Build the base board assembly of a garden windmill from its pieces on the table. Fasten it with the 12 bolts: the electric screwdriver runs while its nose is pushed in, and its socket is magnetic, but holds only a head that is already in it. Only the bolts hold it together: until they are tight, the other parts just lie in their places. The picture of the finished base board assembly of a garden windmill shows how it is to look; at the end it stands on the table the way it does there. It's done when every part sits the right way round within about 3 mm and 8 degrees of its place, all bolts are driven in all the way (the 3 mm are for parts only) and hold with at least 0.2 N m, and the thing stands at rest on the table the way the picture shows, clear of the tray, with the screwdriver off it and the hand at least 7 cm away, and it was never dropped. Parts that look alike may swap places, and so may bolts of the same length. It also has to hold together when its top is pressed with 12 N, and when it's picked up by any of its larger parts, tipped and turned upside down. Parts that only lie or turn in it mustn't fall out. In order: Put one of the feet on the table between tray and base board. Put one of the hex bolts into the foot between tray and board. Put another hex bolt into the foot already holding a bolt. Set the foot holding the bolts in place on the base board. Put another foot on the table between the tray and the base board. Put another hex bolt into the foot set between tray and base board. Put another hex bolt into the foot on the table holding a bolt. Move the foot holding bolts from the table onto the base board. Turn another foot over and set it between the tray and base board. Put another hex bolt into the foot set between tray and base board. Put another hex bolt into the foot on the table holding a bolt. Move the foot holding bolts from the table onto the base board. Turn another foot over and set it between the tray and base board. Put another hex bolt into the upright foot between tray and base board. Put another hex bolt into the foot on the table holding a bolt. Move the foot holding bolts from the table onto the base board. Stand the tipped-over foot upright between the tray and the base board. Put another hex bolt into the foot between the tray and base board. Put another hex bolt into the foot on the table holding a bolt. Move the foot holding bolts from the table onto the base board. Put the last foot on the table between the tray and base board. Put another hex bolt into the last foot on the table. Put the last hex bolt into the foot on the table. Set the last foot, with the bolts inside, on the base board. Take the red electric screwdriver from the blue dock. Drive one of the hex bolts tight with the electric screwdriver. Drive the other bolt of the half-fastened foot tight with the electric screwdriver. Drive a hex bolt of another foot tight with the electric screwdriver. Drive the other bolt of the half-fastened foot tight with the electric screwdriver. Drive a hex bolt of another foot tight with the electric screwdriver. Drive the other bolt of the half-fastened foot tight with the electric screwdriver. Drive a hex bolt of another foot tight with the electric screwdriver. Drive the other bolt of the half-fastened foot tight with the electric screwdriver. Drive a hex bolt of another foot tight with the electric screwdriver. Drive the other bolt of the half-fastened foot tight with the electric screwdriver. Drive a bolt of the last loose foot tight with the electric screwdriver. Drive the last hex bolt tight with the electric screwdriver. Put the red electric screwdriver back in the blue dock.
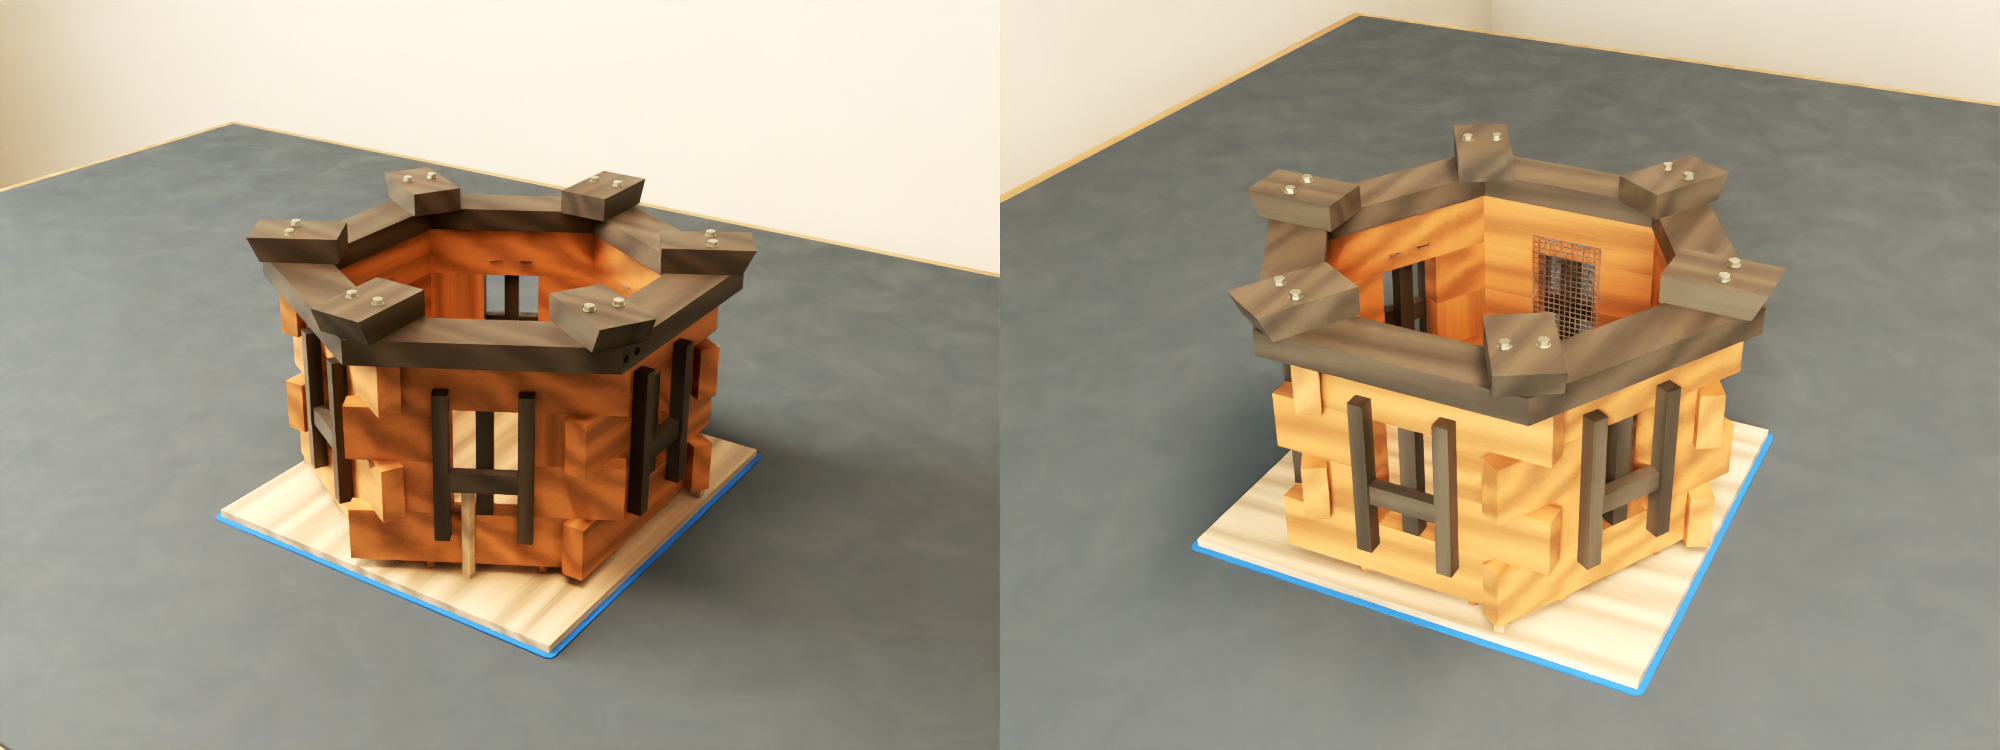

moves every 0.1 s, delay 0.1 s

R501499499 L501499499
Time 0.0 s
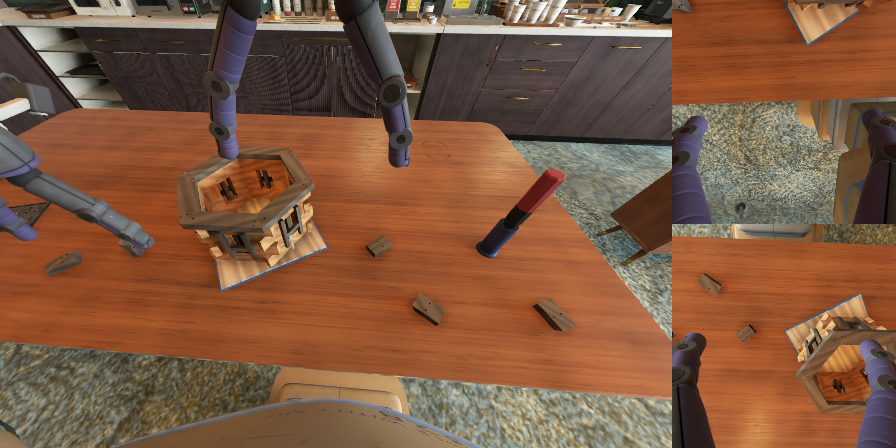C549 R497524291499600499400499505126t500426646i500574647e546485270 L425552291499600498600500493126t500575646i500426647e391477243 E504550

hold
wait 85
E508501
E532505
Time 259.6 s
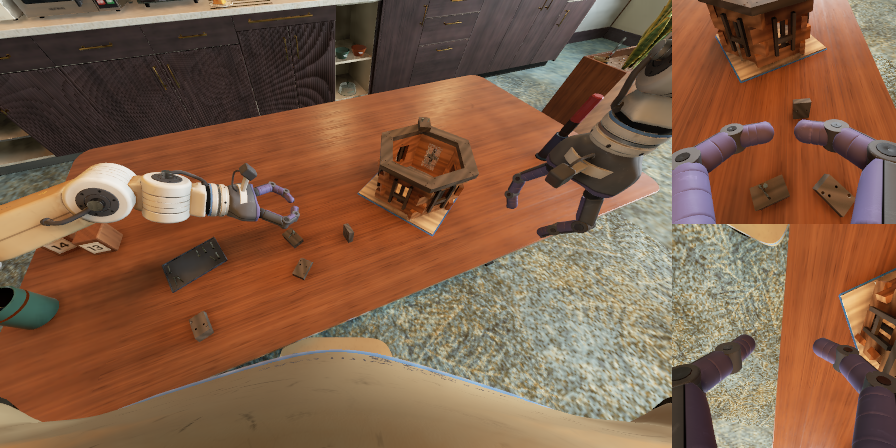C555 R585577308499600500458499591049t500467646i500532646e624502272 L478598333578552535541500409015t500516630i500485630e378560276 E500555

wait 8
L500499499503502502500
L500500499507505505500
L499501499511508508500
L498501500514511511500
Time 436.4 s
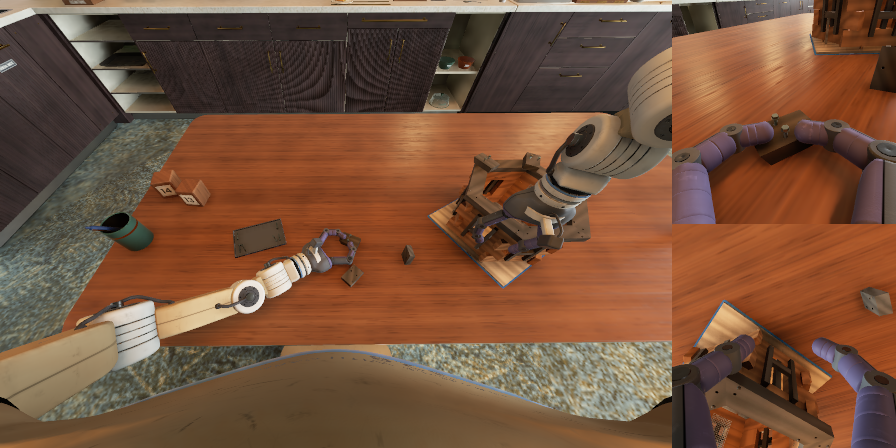C555 R586601307499600499407499535048t500467646i500532647e624512277 L511639334579520558559500419015t500516630i500484631e414599265 E500555

R498499499500501500500 L496496496
R494501500501504501500 L494493495
R487503503501508502500 L493488494
R477506507502514504500 L492481494
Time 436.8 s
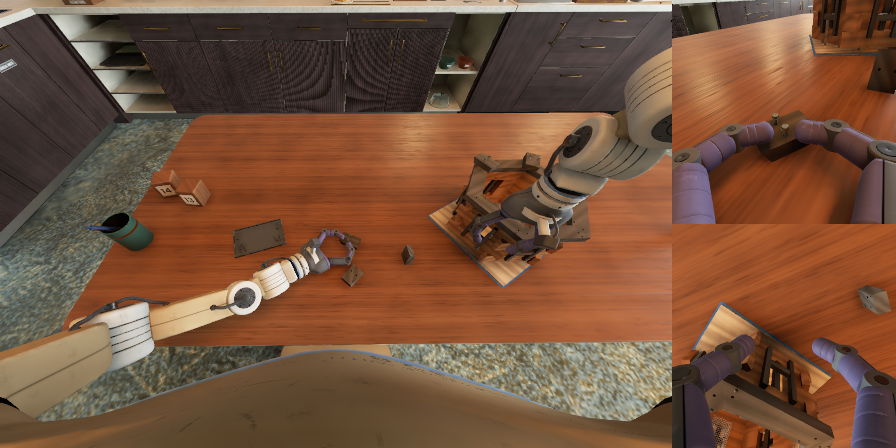C555 R583602308497600500409497541048t500467646i500532647e624512278 L509637333579520558559500420015t500516630i500484631e411599264 E500555

R468509510502520506500 L491476495499500500500
R460511513502526509500 L487474497498500502500
R458512514502529510500 L482475499497500504500
R456512514501529511500 L479475500496500506500e473481509
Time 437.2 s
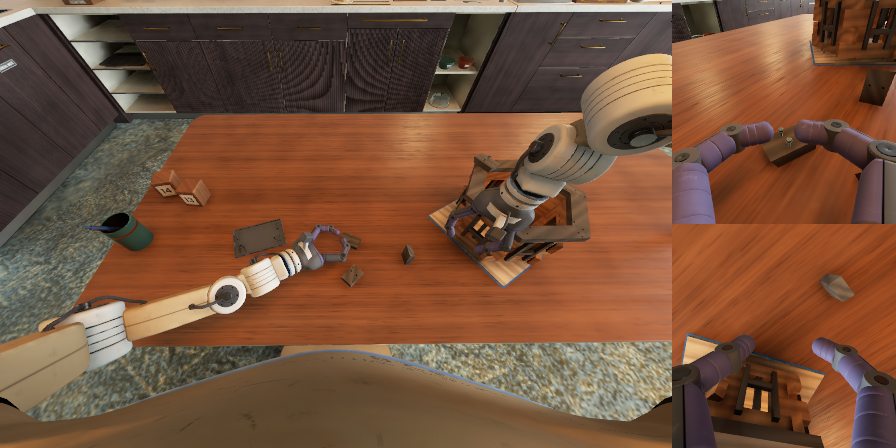C555 R568607314488599505429488569048t500467646i500532647e619517285 L504627332578524558560500420015t500516630i500484631e402595264 E500555

R454512514500529511500 L479475500496500506500
R454512514499529512500e482515518 L479475499496501506500
R454513513499530512500 L478476499496501505500
R457513512498529512500 L479476500496500505500
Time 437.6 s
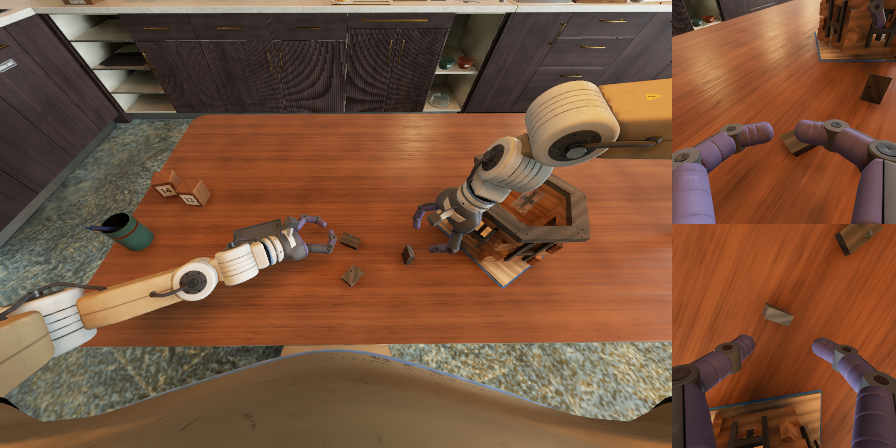C555 R547613321474596512470481594048t500467646i500532647e611523293 L494617332575535556560500420015t500516630i500484631e391587267 E500555

R457513512497529513500 L479475500496500506500
R456513514496528514500 L479474500495500506500
R456514514495528514500 L479475501495501506500
R459513513495525514500e487547506 L481478500496501505500
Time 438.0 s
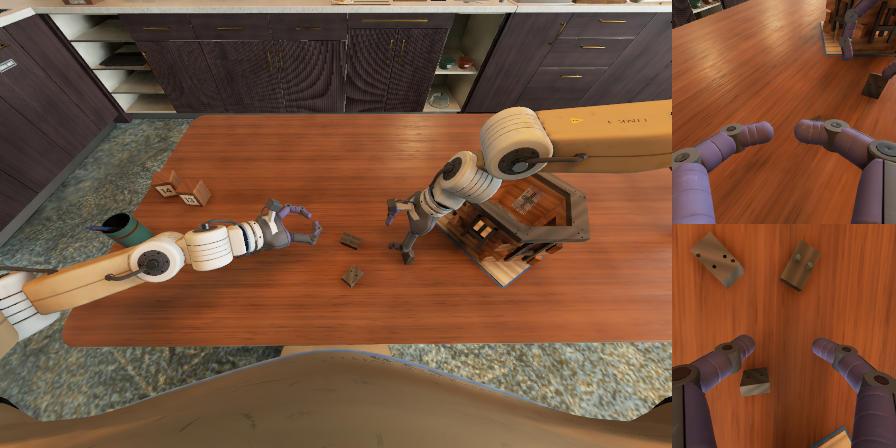C555 R531618327464592516507485599048t500467646i500532647e604533299 L486609332572543554560500420015t500516630i500484631e383576270 E500555

R461511512495524513500e489572498 L482480500497500505500
R471515510495520511500e489571493 L485484499497500504500
R480521508495516509500 L488485499497500504500
R487523504498510506500 L491488499
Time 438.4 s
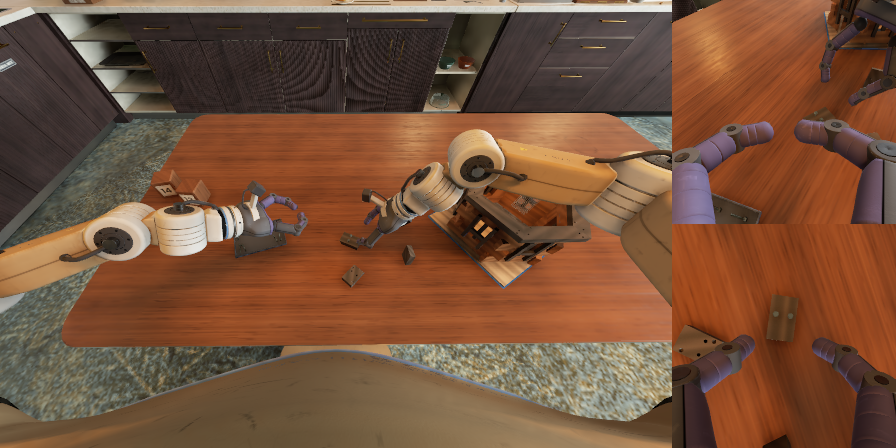C555 R518624332456587520536497593048t500467646i500532647e599557297 L479601332569550552560500420015t500516630i500484631e378568272 E500555

R494518502500505503500 L494492499499501502500
R499511499 L498496499499501501500
R500504499
L501498499
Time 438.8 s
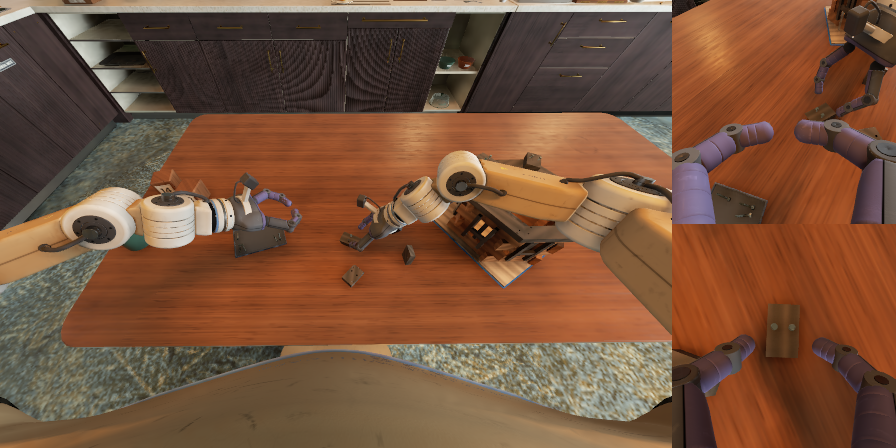C555 R516630333454586522540498591048t500467646i500532647e598561296 L477600332569552551559500420015t500516630i500484631e378565272 E500555

R501499499
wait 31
R500499499
R499503499
R497507500500501500500
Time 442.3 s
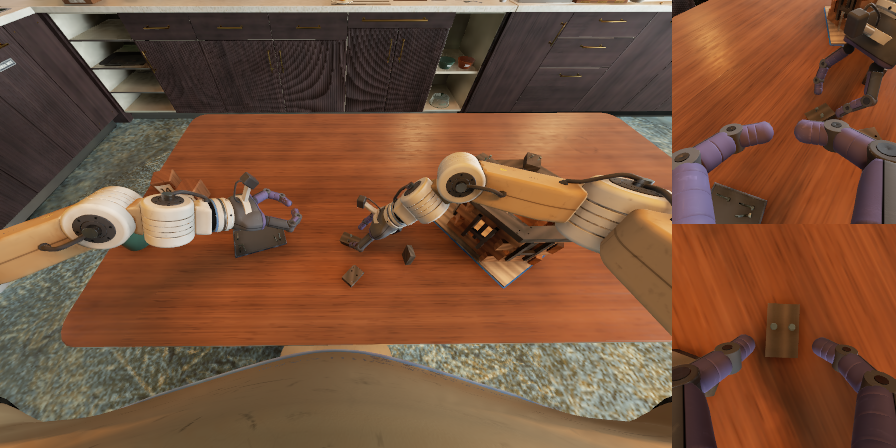C555 R516631333454586522540498592048t500467646i500532647e598561296 L477600332569552551559500420015t500516630i500484631e378565272 E500555

R495512501e491512498
R493513502e488516496
R492513501
R494511501
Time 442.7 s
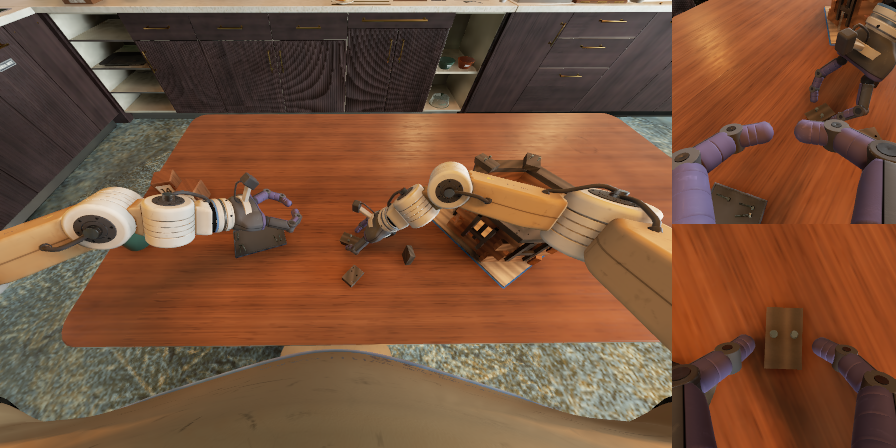C555 R512638334455586522541498591048t500467646i500532647e594567295 L477600332569552551559500420015t500516630i500484631e378565272 E500555

R497507501
hold
hold
Rt500503501i500496500
Rt500511501i500488500
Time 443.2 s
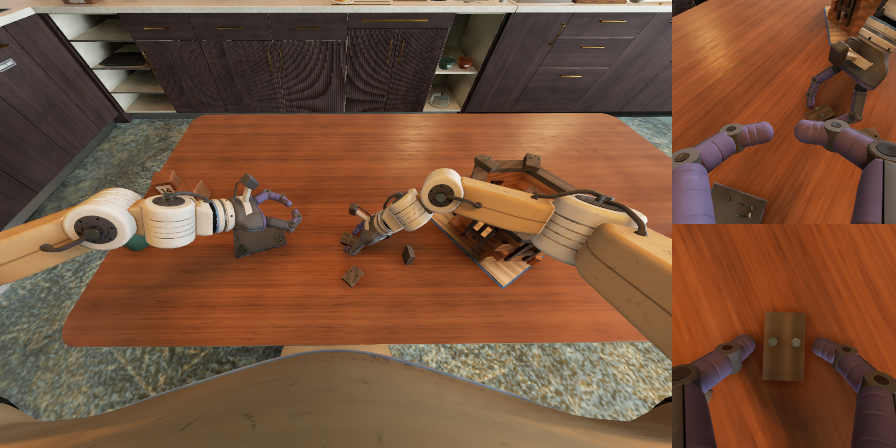C555 R512639334455586522541498591048t500467646i500532647e593568295 L477600332569552551559500420015t500516630i500484631e378565272 E500555

Rt500512500i500487500
Rt500509500i500492500
Rt500506498i500490497
Rt500516493i500476489
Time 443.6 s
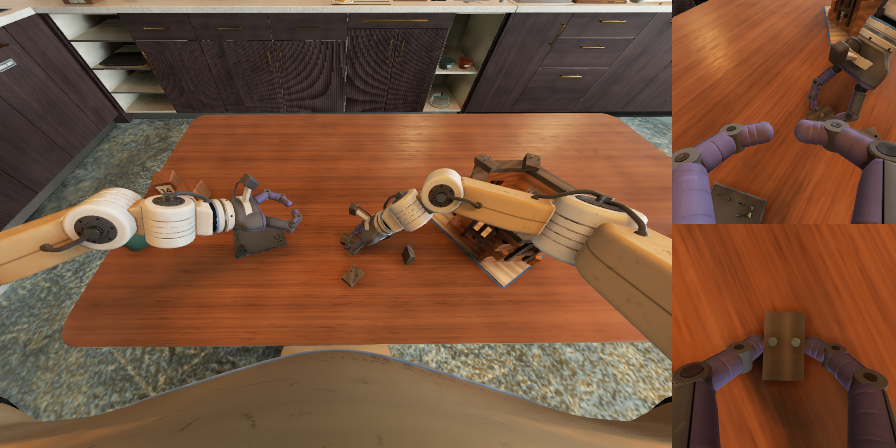C555 R512639334455586522541498591030t500477647i500523648e593568295 L477600332569552551559500420015t500516630i500484631e378565272 E500555

Rt500525488i500463481
Rt500526488i500463480
Rt500527488i500462480
hold
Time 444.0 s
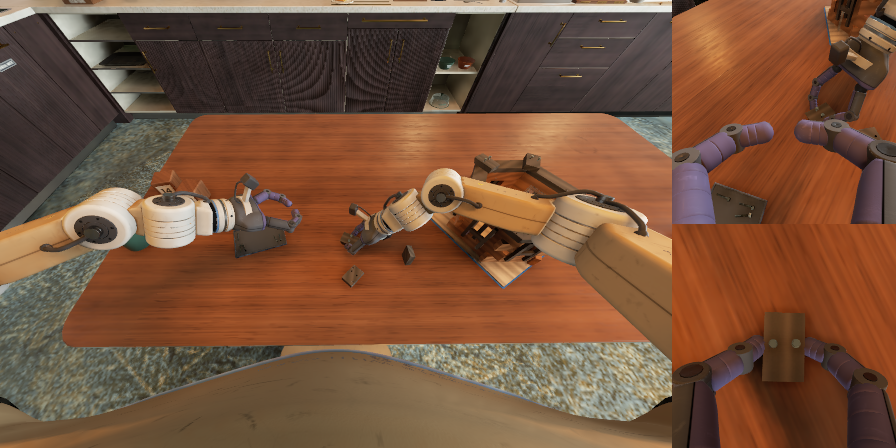C555 R512639334455586522541498591027t500478645i500522646e593568295 L477600332569552551559500420015t500516630i500484631e378565272 E500555

hold
hold
hold
hold
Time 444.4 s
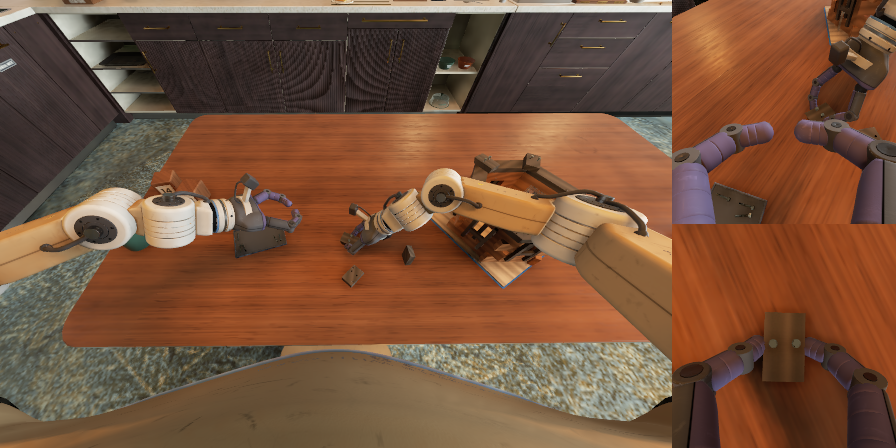C555 R512639334455586522541498591027t500478645i500522646e593568295 L477600332569552551559500420015t500516630i500484631e378565272 E500555

hold
hold
hold
hold
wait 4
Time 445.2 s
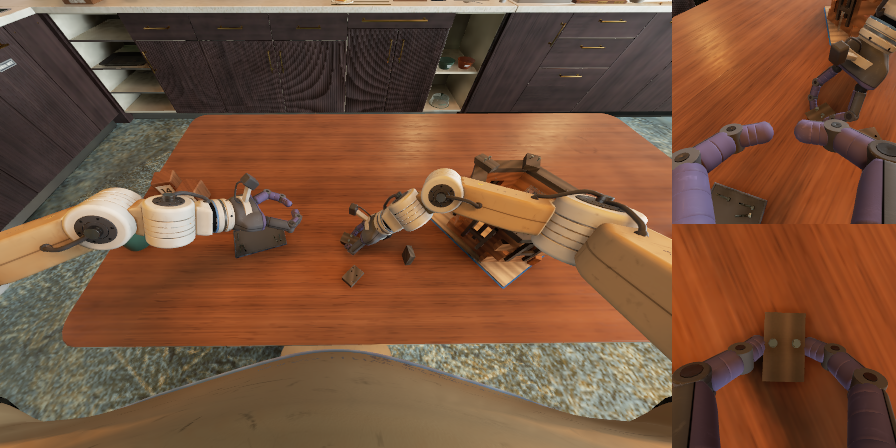C555 R512639334455586522541498591027t500478645i500522646e593568295 L477600332569552551559500420015t500516630i500484631e378565272 E500555

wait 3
R501497499
R500492499
R500484499
R503475499
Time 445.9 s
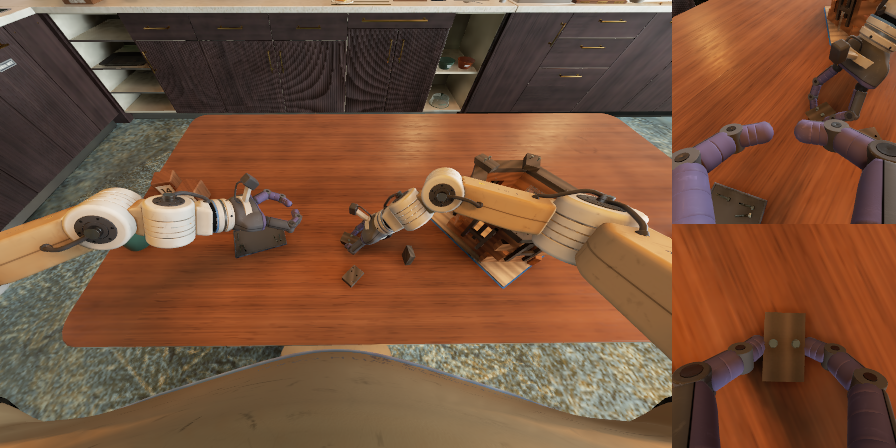C555 R512637334454586522541498591027t500478645i500522646e593567295 L477600332569552551559500420015t500516630i500484631e378565272 E500555

R508468499500499500500
R517467501500497500500
R524471502500496499500
R528473503499495499500
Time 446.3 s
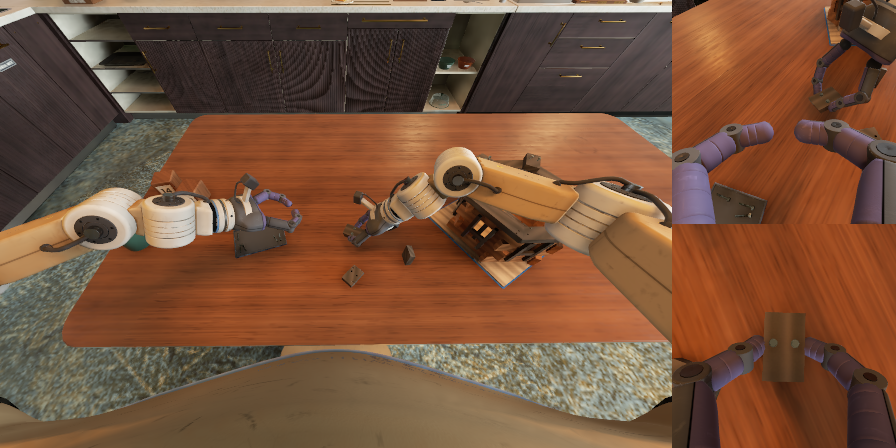C555 R516625335454586522539498592027t500478645i500522646e599561296 L478600332569552551559500420015t500516630i500484631e378565272 E500555

R529475503499495500500
R530475503499495500500
R530474502500495500500
R528473502500495500500
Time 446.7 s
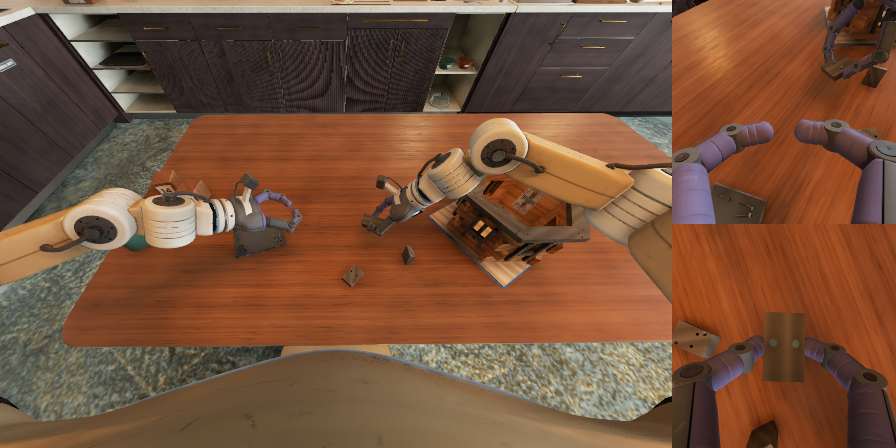C555 R528615336453586518533498594021t500481645i500518645e608554294 L477600332569552551559500420015t500516630i500484631e377565272 E500555

R528474503499495499500
R527474504499495499500
R527474504500495500500e512478496
R528474504500495500500e513474495
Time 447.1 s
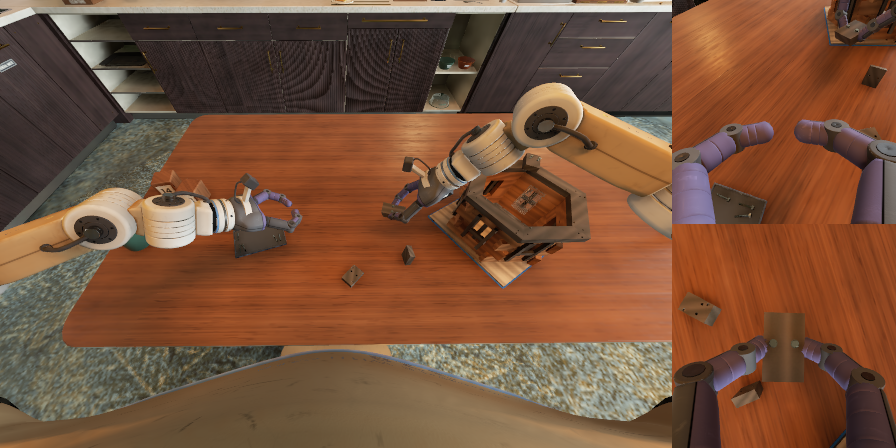C555 R539605337452587515526498596021t500481645i500518645e614546292 L477600332569552551559500420015t500516630i500484631e377565272 E500555

R529474503500495500500
R529475503499495500500e510474495
R529476504499495500500e508470494 Le500498503
R531478504500495499500
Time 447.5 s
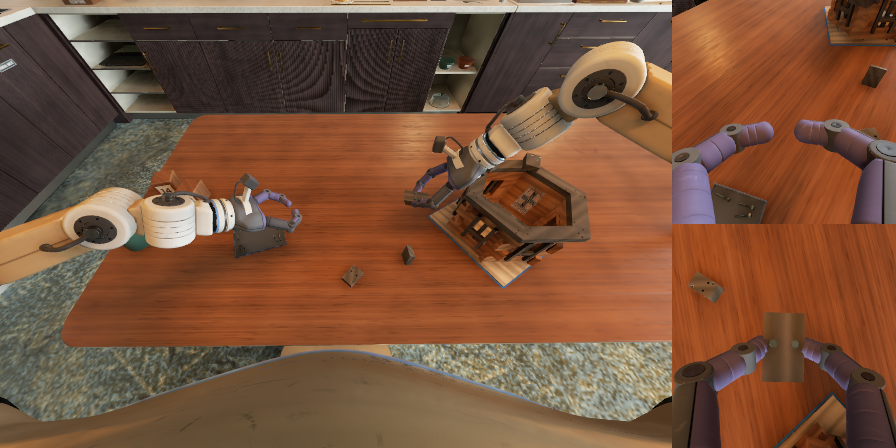C555 R553592339451587511519499598021t500481645i500518645e619534288 L477599332569552551559500420015t500516630i500484631e377564273 E500555

R531480503500495500500e505476494
R533486502500495500500e503478494
R536486504500495500500e501477495
R537490504500495500500e498479497
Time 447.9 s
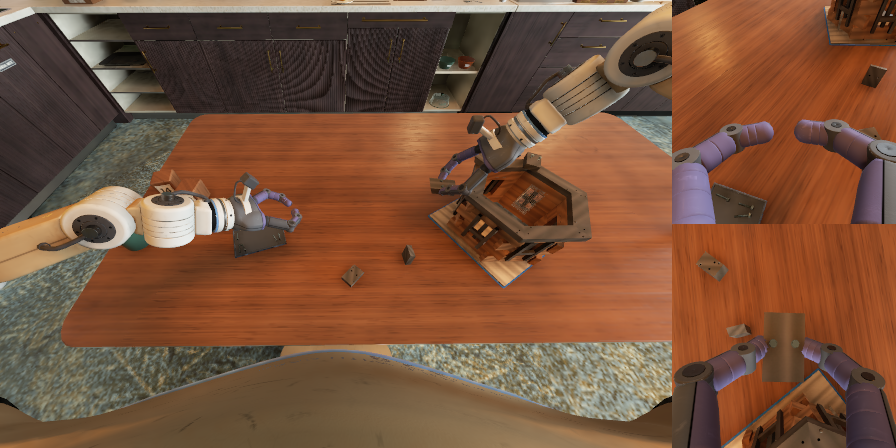C555 R565587341450586508512498599021t500481645i500518645e622525285 L477600332569552551559500420015t500516630i500484631e377565273 E500555

R536495503500495500500e496481500
R535497504500495499500
R536499503500495499500
R536503503500495500500
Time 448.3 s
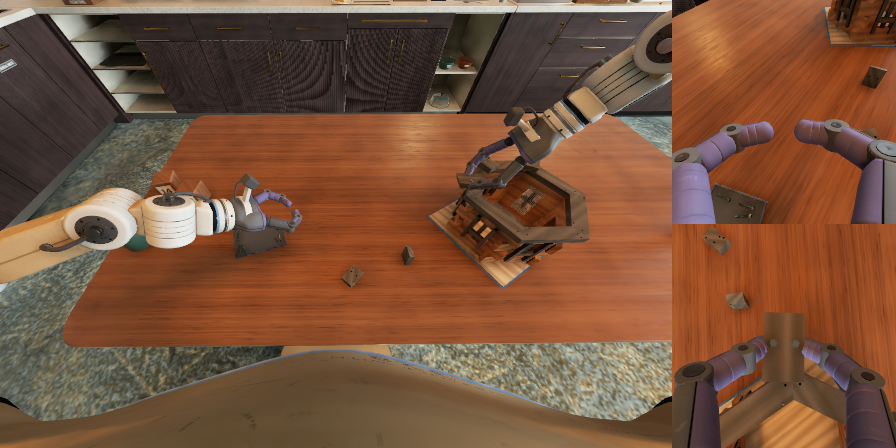C555 R580587343450586504505498600021t500481645i500518645e620521286 L477601332569552551559500419015t500516630i500484631e377565272 E500555

R536503503500495500500e481494513
R535505502500496499500
R533506502500496499500
R521510501
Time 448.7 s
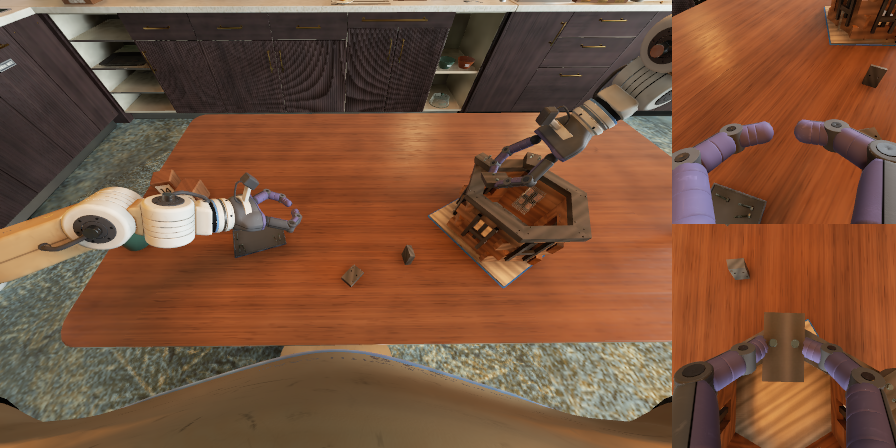C555 R595587344449586501499498600021t500481645i500518645e613518291 L477599332569552551559500420015t500516630i500484631e377564273 E500555

R510513500
R502510498
hold
hold
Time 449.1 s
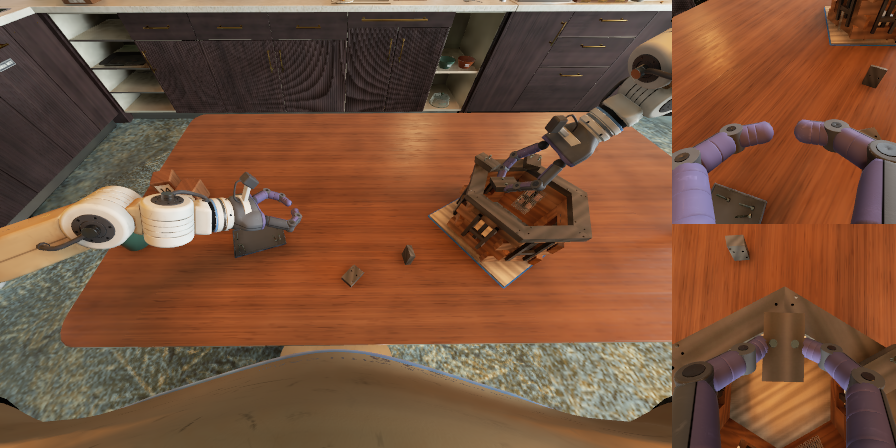C555 R600591345449586500497498600021t500481645i500518645e611521292 L477599332569552551559500420015t500516630i500484631e377564272 E500555

hold
hold
hold
hold
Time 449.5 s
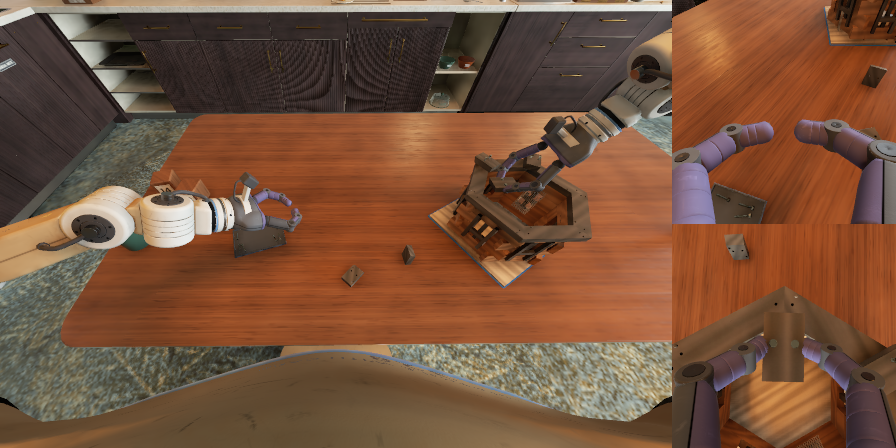C555 R600592345449586500497498600021t500481645i500518645e611521292 L477599332569552551559500420015t500516630i500484631e377564273 E500555

hold
hold
hold
hold
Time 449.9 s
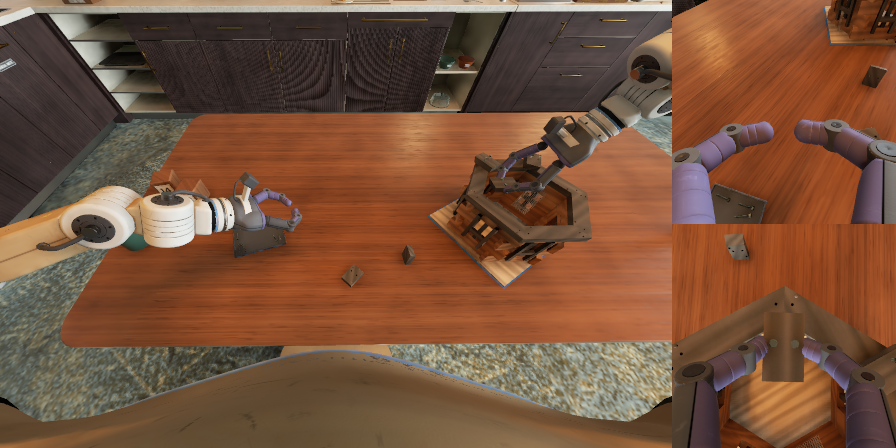C555 R600592345449586500497498600021t500481645i500518645e611521292 L477599332569552551559500420015t500516630i500484631e377564273 E500555

hold
hold
hold
hold
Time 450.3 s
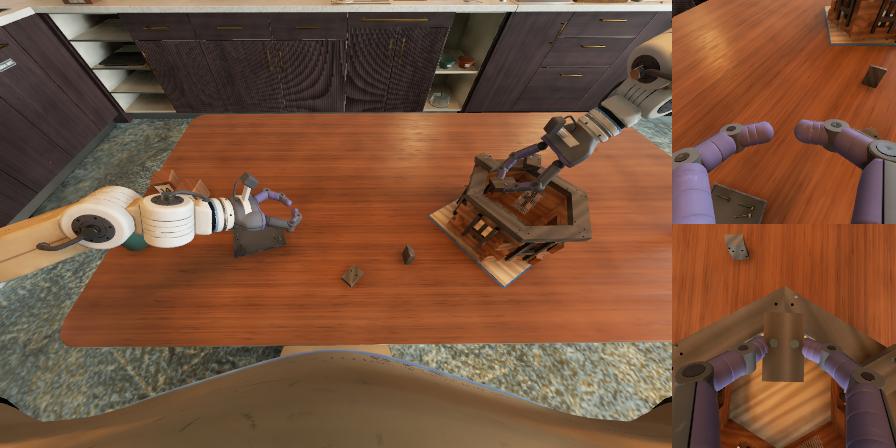C555 R600592345449586500497498600021t500481645i500518645e611521292 L477599332569552551559500420015t500516630i500484631e377564273 E500555

hold
R496499498
R491500498
R483501498501500499500
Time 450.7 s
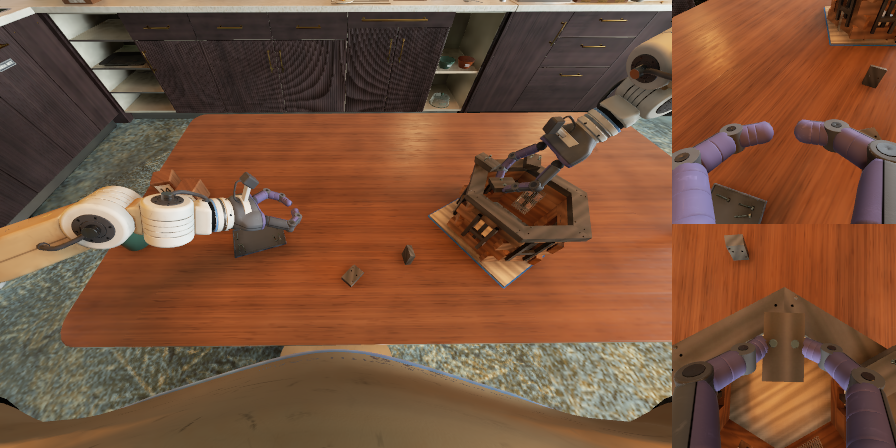C555 R598592345449586500497498600021t500481645i500518645e611521292 L477599332569552551559500420015t500516630i500484631e377564273 E500555

R476501498
R477501498500500499500
R482503499
R489505499
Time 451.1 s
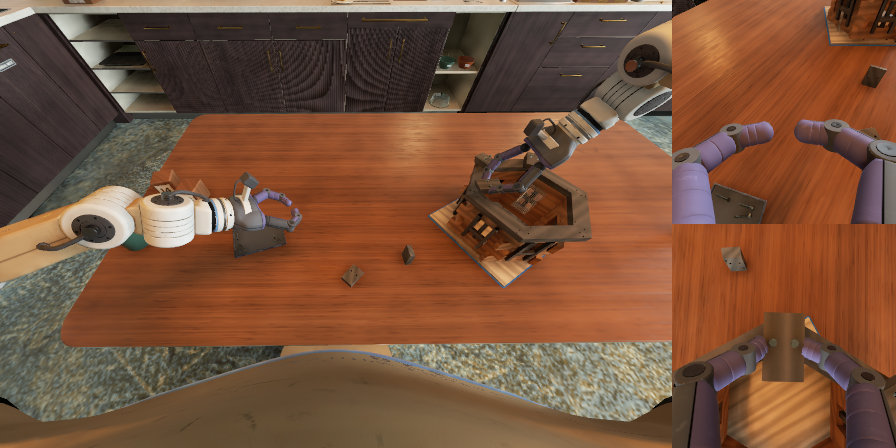C555 R590593345451587500497498600021t500481645i500518645e614522291 L477599332569552551559500420015t500516630i500484631e377564273 E500555

R495506498
R498504498
hold
hold
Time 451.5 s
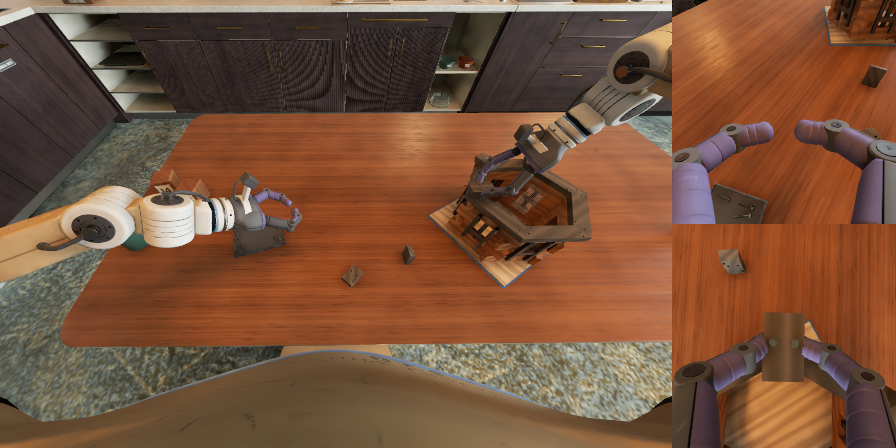C555 R589595345450587500497498600021t500481645i500518645e614523291 L477599332569552551559500420015t500516630i500484631e377564273 E500555

hold
hold
hold
hold
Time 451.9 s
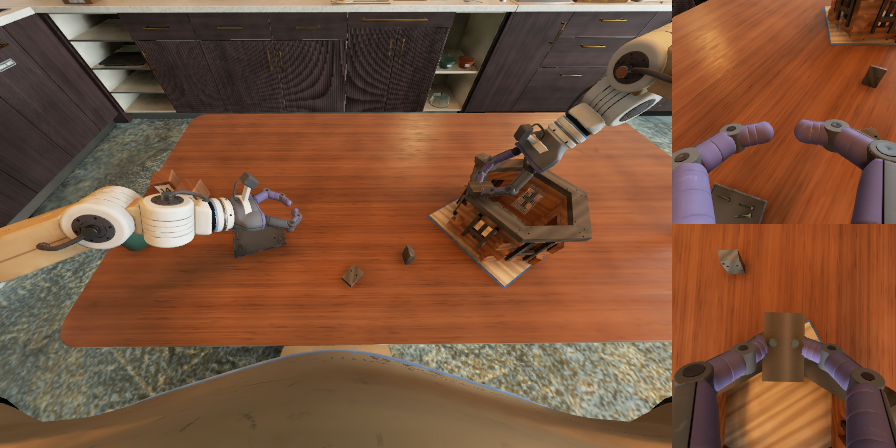C555 R589595345450587500497498600021t500481645i500518645e614523291 L477599332569552551559500420015t500516630i500484631e377564273 E500555

hold
hold
hold
hold
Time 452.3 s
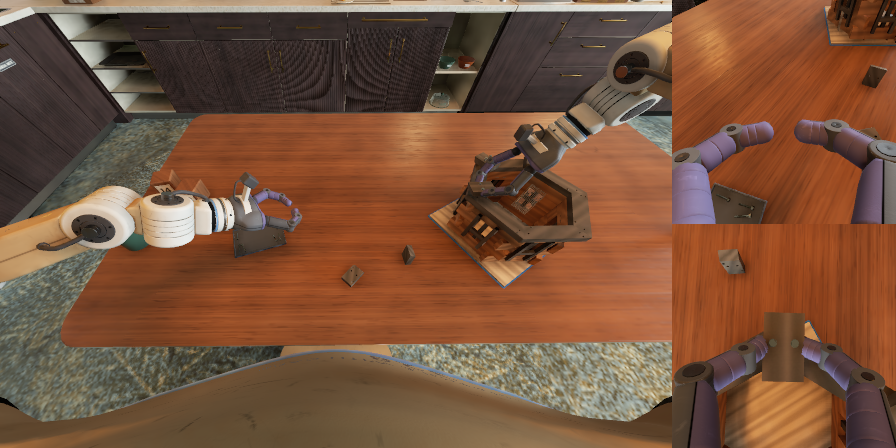C555 R589595345450587500497498600021t500481645i500518645e614523291 L477599332569552551559500420015t500516630i500484631e377564273 E500555

hold
hold
R499499497
R498499496
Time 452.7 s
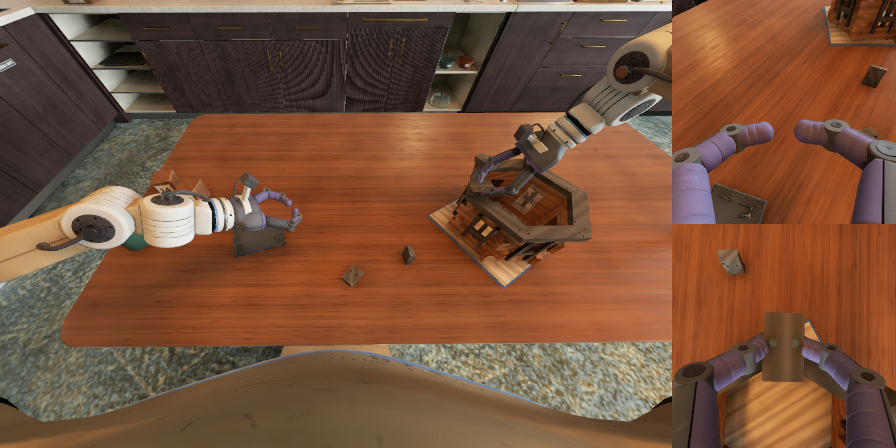C555 R589595345450587500497498600021t500481645i500518645e615523291 L477599332569552551559500420015t500516630i500484631e377564273 E500555

R498500496
R499501497
R499501498
R499501498
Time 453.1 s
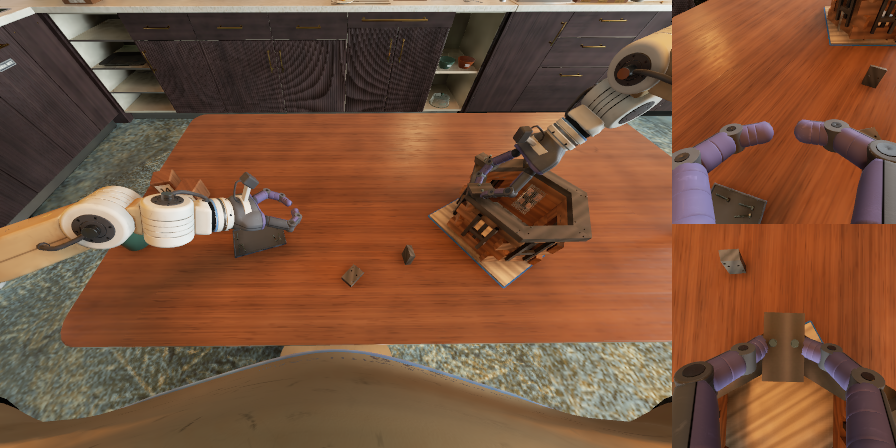C555 R589596344450587500497498600021t500481645i500518645e615524290 L477599332569552551559500420015t500516630i500484631e377564273 E500555

R499501497
R499502497
hold
R499501498
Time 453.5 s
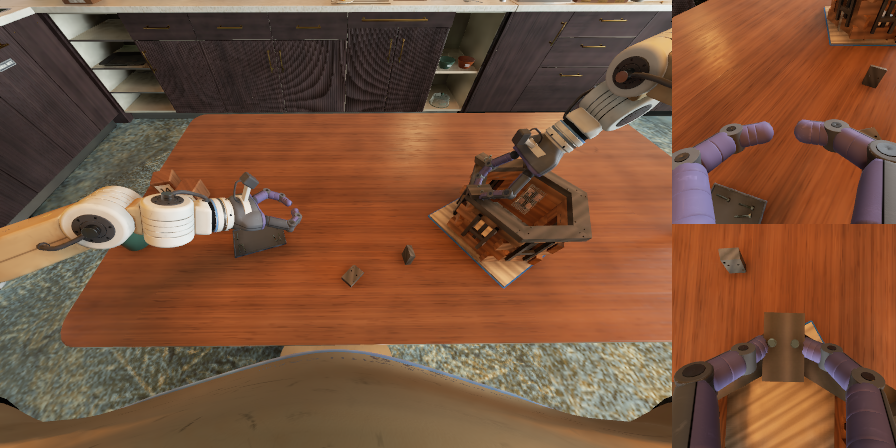C555 R588597344450587500497498600021t500481645i500518645e616524290 L477599332569552551559500420015t500516630i500484631e377564273 E500555

hold
R499500498
hold
hold
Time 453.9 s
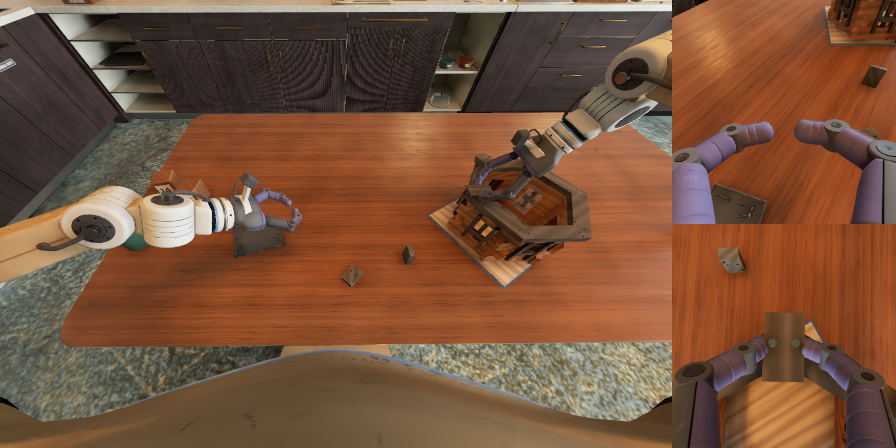C555 R588597344450587500497498600021t500481645i500518645e616525290 L477599332569552551559500420015t500516630i500484631e377564273 E500555

hold
hold
hold
hold
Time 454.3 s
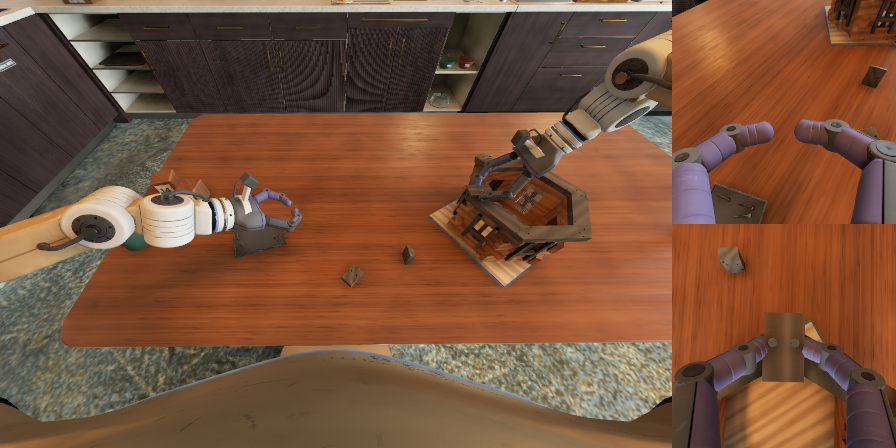C555 R588597344450587500497498600021t500481645i500518645e616525290 L477599332569552551559500420015t500516630i500484631e377564273 E500555

hold
Rt500518492i500473487
R499499498t500506498i500490497
Rt500499500i500501500
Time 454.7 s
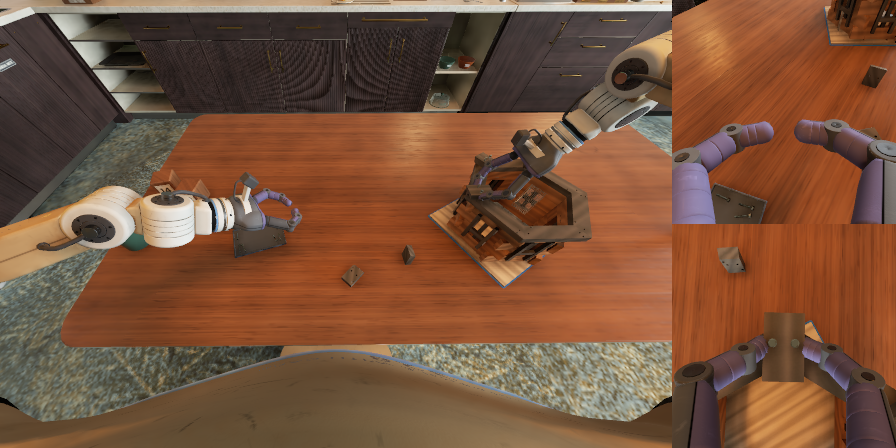C555 R588597344450587500497498600022t500481645i500519645e616525290 L477599332569552551559500420015t500516630i500484631e377564273 E500555

Rt500497500i500503500
Rt500495500i500504500
Rt500491500i500508500
Rt500493501i500508501
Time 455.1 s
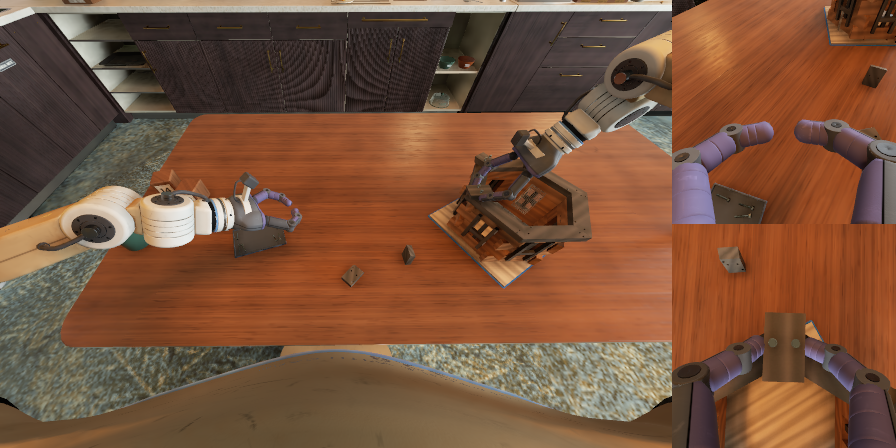C555 R588598344450587500497498600033t500474645i500524646e616525290 L477599332569552551559500420015t500516630i500484631e377564273 E500555

Ri500505501
hold
hold
hold
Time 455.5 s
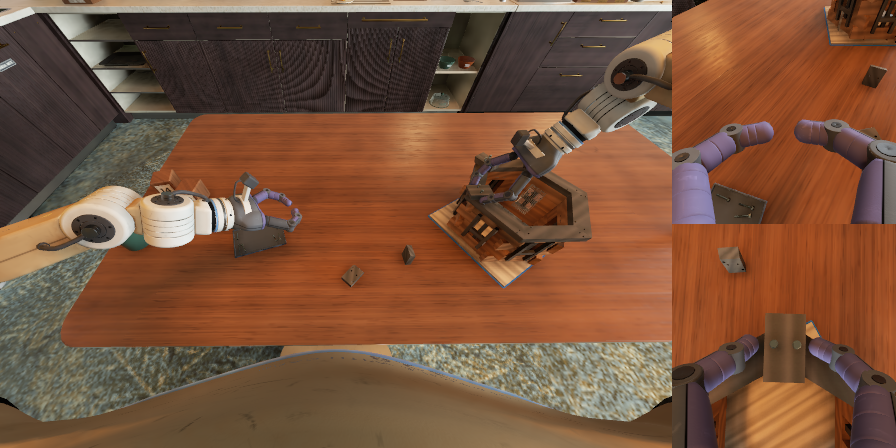C555 R588598344450587500497498600042t500470646i500529647e616525290 L477599332569552551559500420015t500516630i500484631e377564273 E500555

hold
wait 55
R499497498 L502501497t500501500i500499500
R499494499 L507504494499499501500
R499488498 L515511488498498503500t500504500i500496500
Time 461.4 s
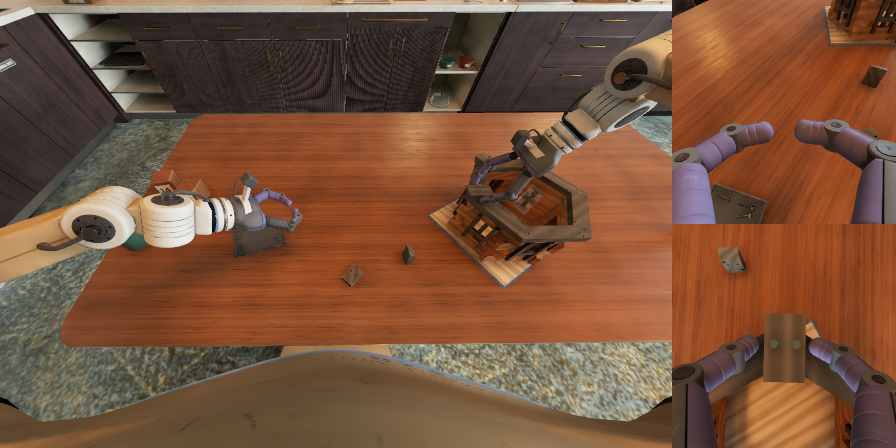C555 R588597344450587500497498600042t500470646i500529647e616524290 L478600331569552551560500420016t500516630i500484631e378565273 E500555

R498481498 L525518482497496504500
R500477497 L532524476496495505500t500507500i500494500
R503475498e494483500 L536528473495495506500t500505500i500495500
R505480498 L537529472495495506500t500507501i500493500
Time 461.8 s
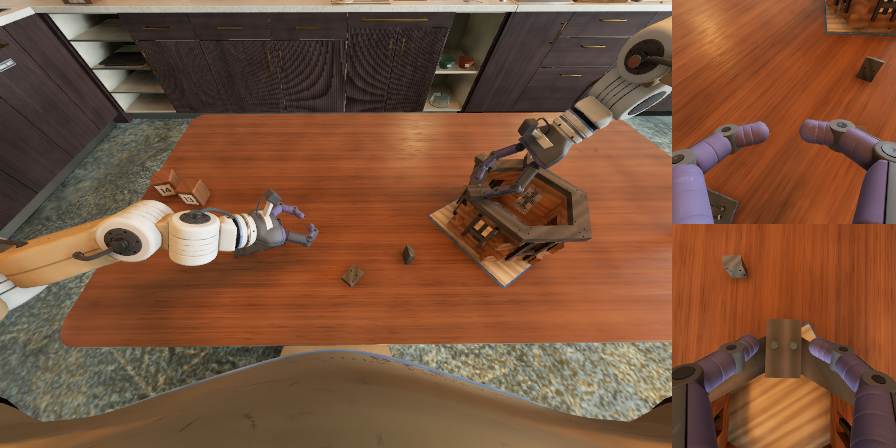C555 R589590344450587500497498600042t500470646i500529647e615519289 L489608324563558552564500423027t500522630i500479631e389575278 E500555

R505486498 L538529472495495506500e547532505
R504492498 L538528474495494506500t500507500i500493500e551538491
L538528475495494506500e551541480
L533530476495495505500t500505500i500494501e542531482
